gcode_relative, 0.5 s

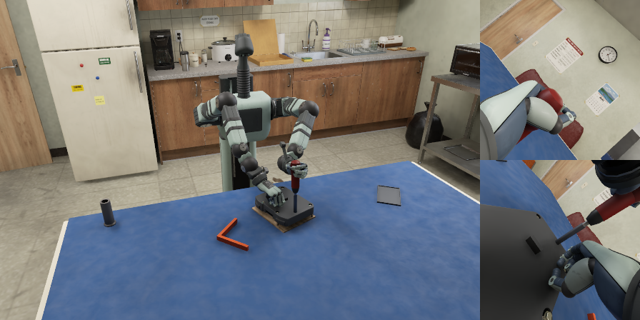R 643 -35 820, 21 12 -97, 84 49 24, 0, tips 14 30 91, 16 49 92, 5 37 62, -8 34 55. L 725 -9 1026, 68 -68 28, -69 -72 -8, 0, tips 19 -22 102, 16 -30 100, 5 -39 71, -9 -36 66. Base. Camera 1744 -461 1615, -87 22 -44, 26 97 -3

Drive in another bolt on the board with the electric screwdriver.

T1 G91 G1 X-0.3 Y-0.5 Z0.0 A0.0 B0.0 C0.0 S2.2
T2 G91 G1 X0.3 Y-0.1 Z-1.2 A0.0 B0.0 C0.0 S0.5
T2 M100 (index) -0.1 0.4 -0.5
